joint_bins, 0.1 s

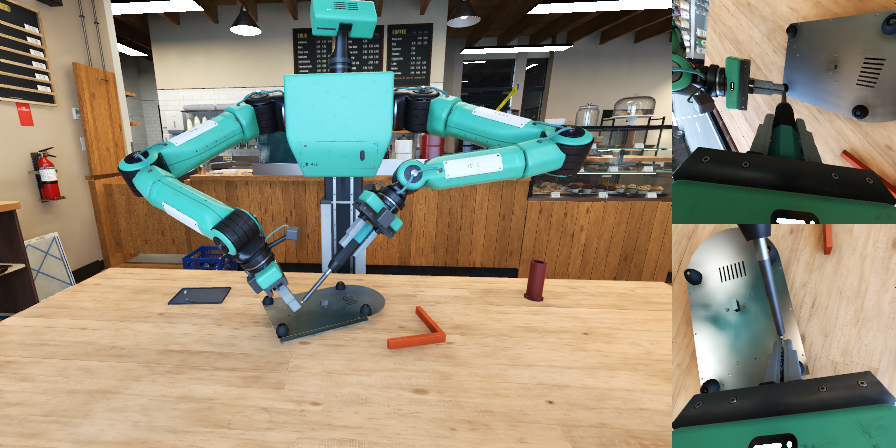R joints 60 37 -88 96 -87 59 115, 503 -72 84, -21 48 -85, 91 41 1, 2. L joints 65 50 -95 130 44 -41 -64, 446 51 203, 29 -64 -72, -30 65 -70, 28. Torso joints 726. Base. Camera 1146 82 431, -97 -9 -24, -9 100 -1

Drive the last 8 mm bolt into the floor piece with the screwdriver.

128 128 128 128 128 128 128 1 128 128 128 128 128 128 128 0 128 128 128 128
